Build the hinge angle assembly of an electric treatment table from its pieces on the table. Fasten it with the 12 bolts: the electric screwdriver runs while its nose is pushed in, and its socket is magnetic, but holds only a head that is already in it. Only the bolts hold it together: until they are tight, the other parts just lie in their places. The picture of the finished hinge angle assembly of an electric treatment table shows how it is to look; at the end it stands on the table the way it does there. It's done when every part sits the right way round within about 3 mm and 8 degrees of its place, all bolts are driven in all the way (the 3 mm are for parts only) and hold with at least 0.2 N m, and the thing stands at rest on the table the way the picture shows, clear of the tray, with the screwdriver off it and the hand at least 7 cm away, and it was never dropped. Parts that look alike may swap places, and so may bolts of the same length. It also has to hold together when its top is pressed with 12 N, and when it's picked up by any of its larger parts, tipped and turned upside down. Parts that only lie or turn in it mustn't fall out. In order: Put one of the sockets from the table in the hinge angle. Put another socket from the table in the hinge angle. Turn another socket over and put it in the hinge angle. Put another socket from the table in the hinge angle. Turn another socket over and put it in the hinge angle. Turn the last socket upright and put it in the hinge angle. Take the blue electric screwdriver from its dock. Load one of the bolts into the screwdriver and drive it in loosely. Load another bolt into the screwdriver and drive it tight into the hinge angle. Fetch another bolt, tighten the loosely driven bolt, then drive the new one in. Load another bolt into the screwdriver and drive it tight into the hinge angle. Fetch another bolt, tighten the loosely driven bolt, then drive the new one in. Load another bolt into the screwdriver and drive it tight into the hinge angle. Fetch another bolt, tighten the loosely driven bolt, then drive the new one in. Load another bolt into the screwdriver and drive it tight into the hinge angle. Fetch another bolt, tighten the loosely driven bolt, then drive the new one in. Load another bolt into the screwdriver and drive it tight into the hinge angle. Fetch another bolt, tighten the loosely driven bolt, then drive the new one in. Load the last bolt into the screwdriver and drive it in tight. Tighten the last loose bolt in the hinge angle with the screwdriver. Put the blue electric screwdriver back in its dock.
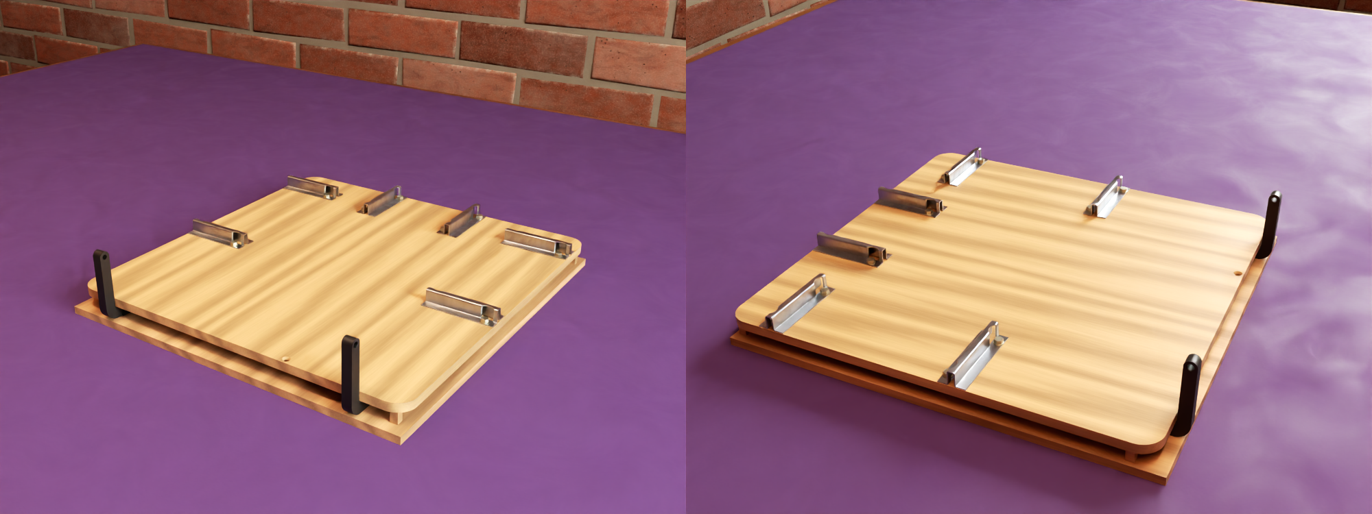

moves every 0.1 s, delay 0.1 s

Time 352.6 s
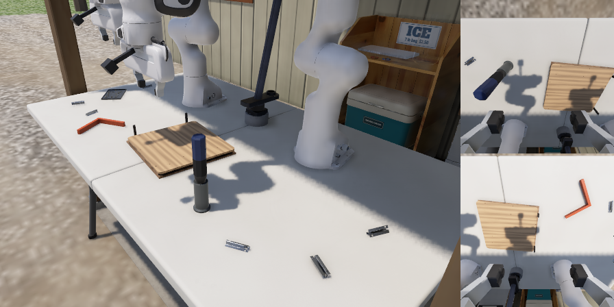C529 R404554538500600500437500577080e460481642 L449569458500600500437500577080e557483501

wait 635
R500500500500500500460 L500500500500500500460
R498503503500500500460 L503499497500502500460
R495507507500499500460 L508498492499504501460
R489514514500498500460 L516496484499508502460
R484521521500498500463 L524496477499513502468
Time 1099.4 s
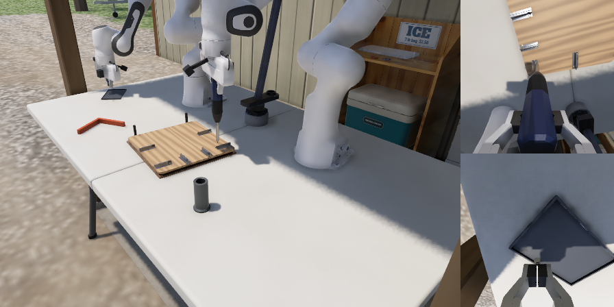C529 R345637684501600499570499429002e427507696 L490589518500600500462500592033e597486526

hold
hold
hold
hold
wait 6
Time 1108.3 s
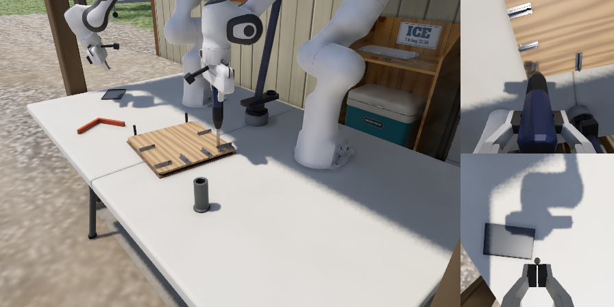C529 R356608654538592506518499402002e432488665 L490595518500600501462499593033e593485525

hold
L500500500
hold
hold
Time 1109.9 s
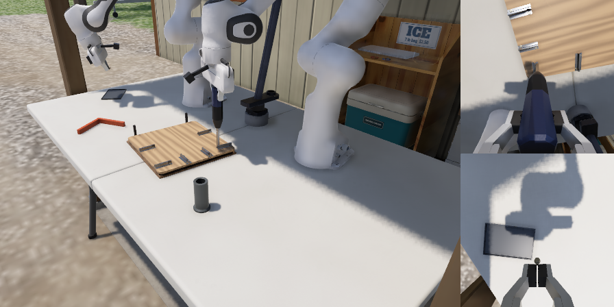C529 R356608654538592506518499402002e432488665 L490595518500600501462499592033e593485525

L499498500
L499498499
hold
L500500500
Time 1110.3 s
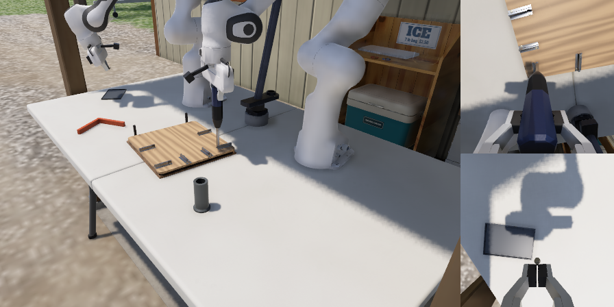C529 R356608654538592506518499402002e432488665 L490595518500600500462500592033e593485525

hold
hold
hold
L500500500
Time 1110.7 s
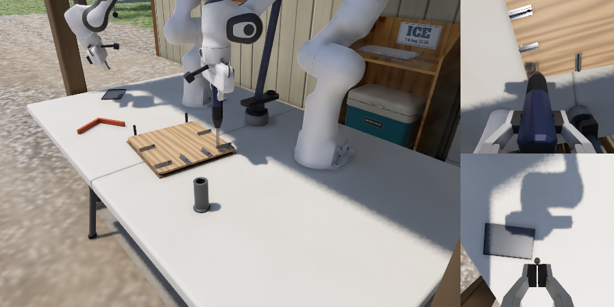C529 R356608654538592506518499402002e432488665 L490595518499600500462500593033e594485525

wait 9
L500499500
L501498501
hold
hold
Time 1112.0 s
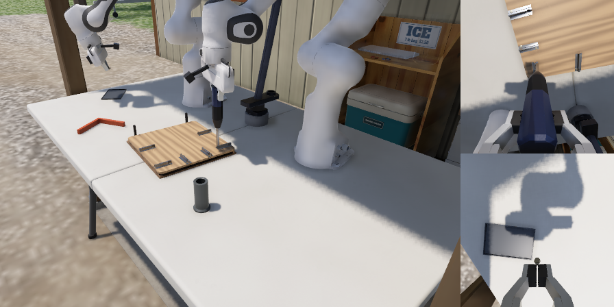C529 R356608654538592506518499402002e432488665 L490595518499600500462500592033e594485525

hold
L499500500
hold
hold
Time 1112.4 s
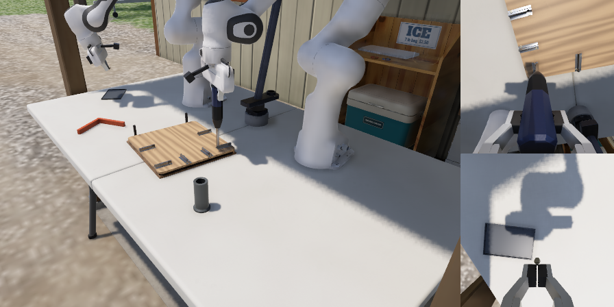C529 R356608654538592506518499402002e432488665 L490595518499600500462500592033e594485525

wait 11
L501501500
L502503500
L502505500
L501505500501500499500
L501504500
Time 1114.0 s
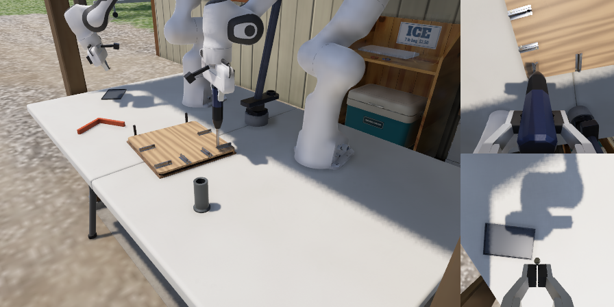C529 R356608654538592506518499402002e432488665 L490595518499600500462500593033e594485525

hold
hold
L501503500
hold
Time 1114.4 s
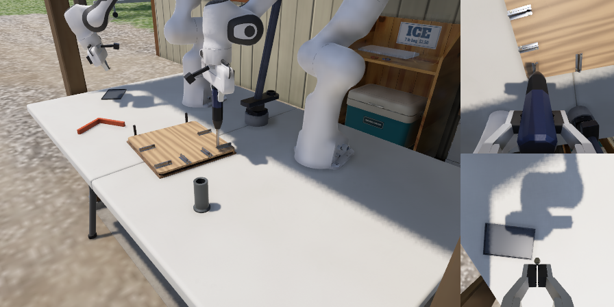C529 R356608654538592506518499402002e432488665 L490596518499600500462500593033e593485525

hold
hold
hold
hold
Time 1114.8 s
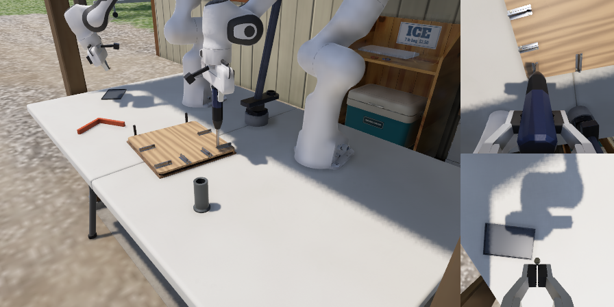C529 R356608654538592506518499402002e432488665 L490596518499600500462500593033e593485525

hold
L501501500
L501500500
L501500501
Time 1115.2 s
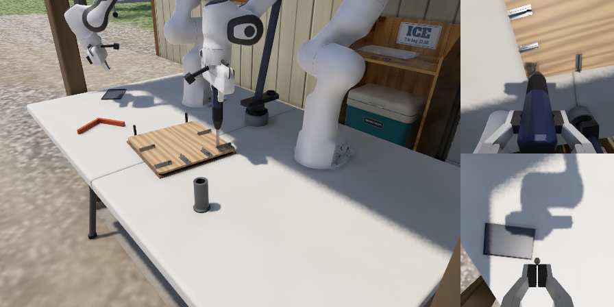C529 R356608654538592506518499402002e432488665 L490596518499600500462499593033e593485525

hold
hold
L500501500
hold
